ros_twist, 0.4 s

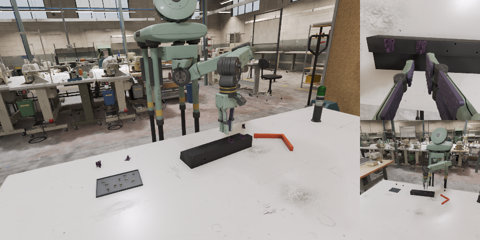R 730 -37 104, 0 1 -100, 14 -99 -1, 20. Base. Camera 1373 -503 429, -87 35 -34, 39 92 -6

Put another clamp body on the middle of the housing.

twist: {linear: {x: -0.005, y: 0.020, z: 0.011}, angular: {x: 0.00, y: 0.00, z: -0.04}}
gripper: {position: 0.024}
cmd_vel: {linear: {x: 0.000, y: 0.000}, angular: {z: 0.000}}
